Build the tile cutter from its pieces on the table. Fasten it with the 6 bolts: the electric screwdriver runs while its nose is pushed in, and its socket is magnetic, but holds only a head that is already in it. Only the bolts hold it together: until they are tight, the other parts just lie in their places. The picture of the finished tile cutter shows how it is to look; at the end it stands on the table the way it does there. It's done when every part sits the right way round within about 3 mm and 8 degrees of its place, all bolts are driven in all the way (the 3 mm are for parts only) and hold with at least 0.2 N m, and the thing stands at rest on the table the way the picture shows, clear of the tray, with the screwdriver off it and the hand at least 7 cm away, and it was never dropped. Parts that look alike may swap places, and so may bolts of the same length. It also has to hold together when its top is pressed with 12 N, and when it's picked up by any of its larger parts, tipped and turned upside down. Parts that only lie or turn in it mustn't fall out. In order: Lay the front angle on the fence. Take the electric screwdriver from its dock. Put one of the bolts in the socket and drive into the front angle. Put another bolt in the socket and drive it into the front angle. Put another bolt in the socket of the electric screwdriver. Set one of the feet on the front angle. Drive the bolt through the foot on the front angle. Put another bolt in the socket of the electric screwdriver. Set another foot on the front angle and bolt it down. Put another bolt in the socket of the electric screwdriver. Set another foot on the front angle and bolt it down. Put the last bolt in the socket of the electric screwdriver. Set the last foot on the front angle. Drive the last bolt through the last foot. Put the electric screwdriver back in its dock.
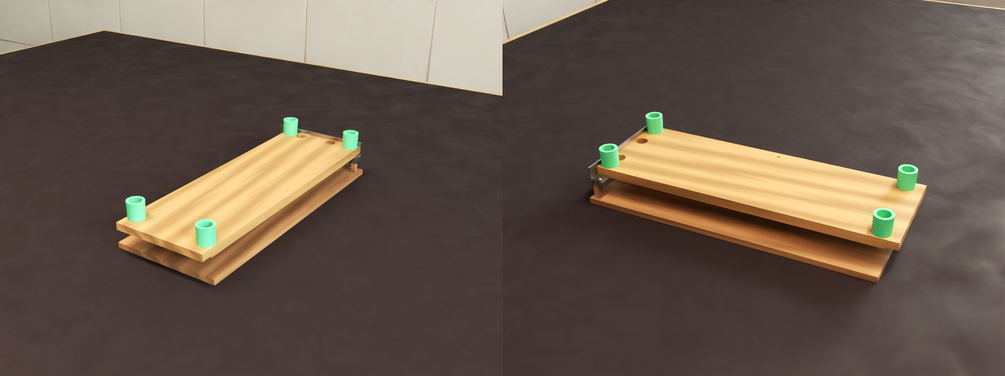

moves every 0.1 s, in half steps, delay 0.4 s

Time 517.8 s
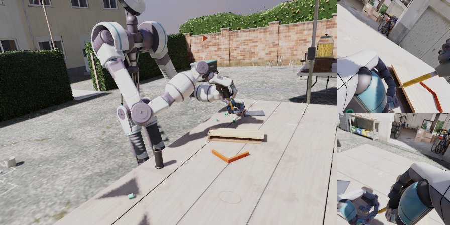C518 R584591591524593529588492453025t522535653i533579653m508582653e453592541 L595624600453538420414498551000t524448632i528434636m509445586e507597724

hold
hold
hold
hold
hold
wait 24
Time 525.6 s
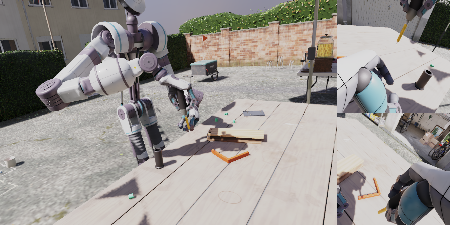C518 R509573493505600508596497473025t522535653i533579653m509582653e367540489 L504617534437570468455501590011t524464633i526419635m508446593e503608684

R450482432495496503500
R460488450
R472492467498500501500
R488494484498500501500
R497496495
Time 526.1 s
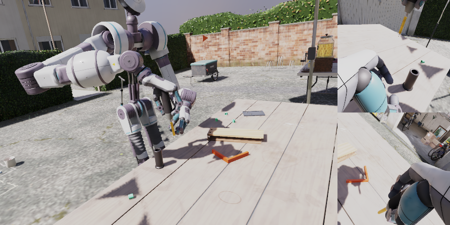C518 R493568472502600502597499477025t522535653i533579653m509582653e352520489 L493616525438574475462499592015t524467633i526417636m508446593e507607674

hold
hold
L500500500
R498498499
B500498500
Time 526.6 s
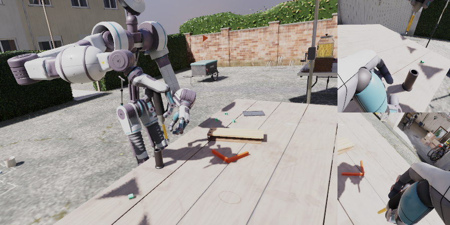C518 R486567464500600500598500478025t522535653i533579653m509582653e348511489 L492616525438574475462499592015t524467633i526417636m508446593e506608674

B501495500
B502492500
B503488500
B504485500
B505481500
B505478500
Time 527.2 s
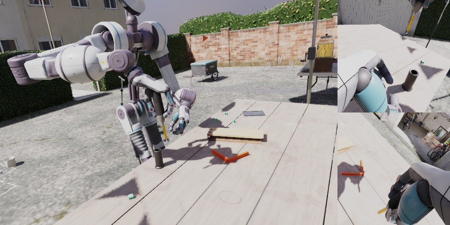C518 R486567463500600500598500478025t522535653i533579653m509582653e348511489 L492616525438574475462500592015t524467633i526417636m508446593e506608673

B506475500
B506473500
B507470500
R500498500 B508468500
B508466500
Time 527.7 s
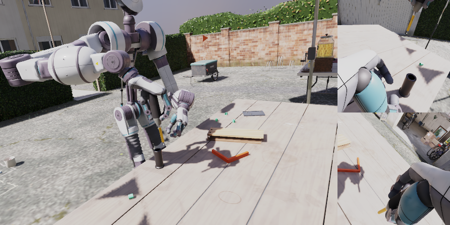C518 R482567455500600500597500478025t522535653i533579653m509582653e344511480 L489616516438574475462500592015t524467633i526417636m508446593e502608665

B508464500
B509462500
B509462500
Ri499491497 B509461500
B509461500
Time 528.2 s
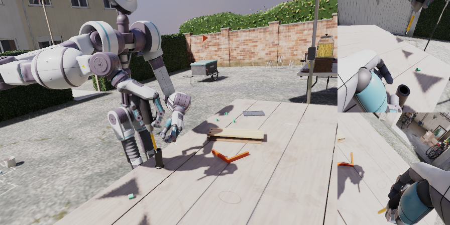C518 R475567439500600500597500478025t522535653i533579653m509582653e337511465 L482616501438574475462500592015t524467633i526417636m508446593e495608650

B510461500
B509461500
B509461500
B509463500
B509464500
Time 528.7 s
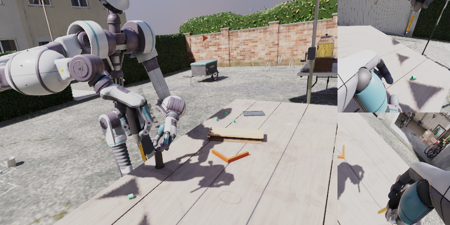C518 R467567420500600500598500478025t522535653i533579653m509582653e328511446 L473616481438574475462499592015t524467633i526417636m508446593e487608630

B508466500
B508467500
B507470500
B506472500
B506475500
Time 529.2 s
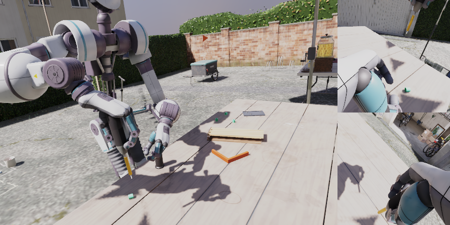C518 R458567400500600500597500478025t522535653i534579653m509582653e320511426 L464616462438574475462499592015t524467633i526417636m508446593e478608611

B505478500
B505481500
B504484500
B503488500
B502491500
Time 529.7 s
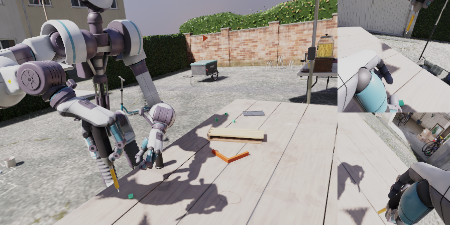C518 R451567385500600500598500478025t522535653i534579653m509582653e313511411 L458616447438574475462499592015t524467633i526417636m508446593e471608596

B501495500
hold
hold
hold
hold
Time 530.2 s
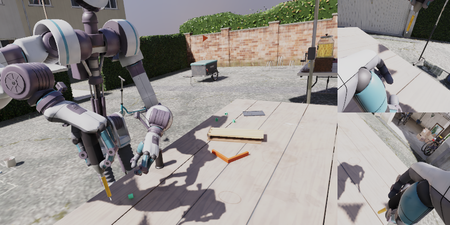C518 R448567378500600500598500478025t522535653i534579653m509582653e310511404 L454616439438574475462499592015t524467633i526417636m508446593e468608589

hold
hold
hold
hold
hold
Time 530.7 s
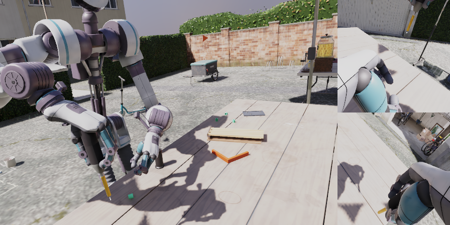C518 R448567378500600500598500478025t522535653i534579653m509582653e310511404 L454616440438574475462500592015t524467633i526417636m508446593e468608588

hold
hold
hold
hold
hold
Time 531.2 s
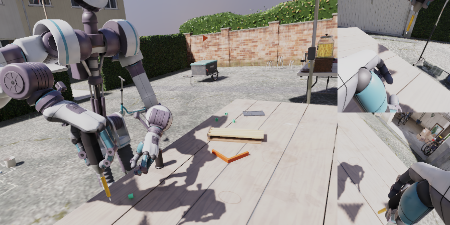C518 R448567378500600500598500478025t522535653i534579653m509582653e310511404 L454616439438574475462499592015t524467633i526417636m508446593e468608588

hold
hold
hold
hold
hold
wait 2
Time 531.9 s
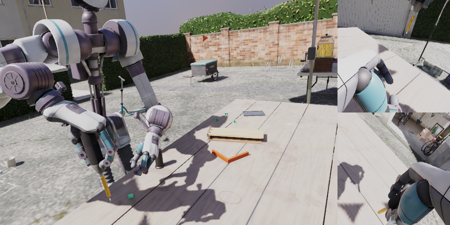C518 R448567378500600500598500478025t522535653i534579653m509582653e310511404 L454616439438574475462499592015t524467633i526417636m508446593e468608588

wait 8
Rt502528490
hold
hold
hold
Rt502527491
hold
hold
hold
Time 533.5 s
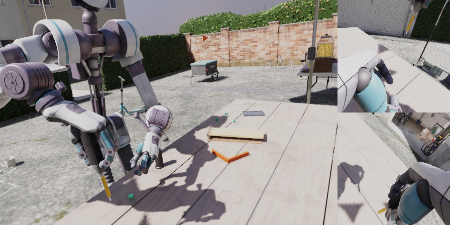C518 R448567378500600500598500478025t523536653i534579653m509582653e310511404 L454616439438574475462499592015t524467633i526417636m508446593e468608588

hold
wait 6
L500504500
L501516502e516494509
L505538505e538488519
L512554508e553482527
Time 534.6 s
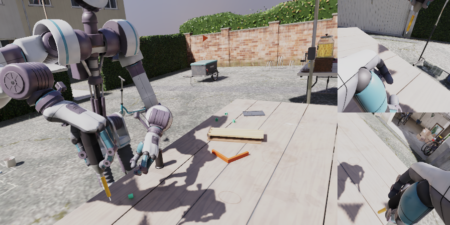C518 R448567378500600500598500478025t523535653i534579653m509582653e310511404 L454616439438574475462499592015t524467633i526417636m508446593e468608588

L515556512e550482528
L514536510
L505516505e516494511
hold
hold
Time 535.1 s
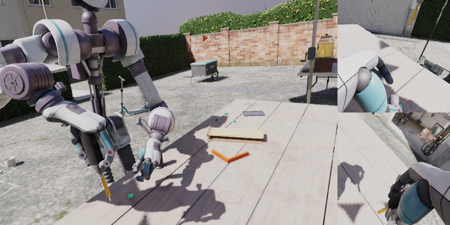C518 R448567378500600500598500478025t523535653i534579653m509582653e310511404 L456625441438574475462499593015t524467633i526417636m508446593e475605592

hold
hold
L500502500
L499512502
L496526501
L490536497
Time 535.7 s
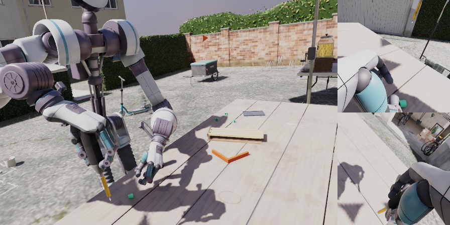C518 R448567378500600500598500478025t523535653i534579653m509582653e310511404 L457628441438574475462500592015t524467633i526417636m508446593e479604594

L483540493
L483538495
Rt501527490 L486530496
L494516498
hold
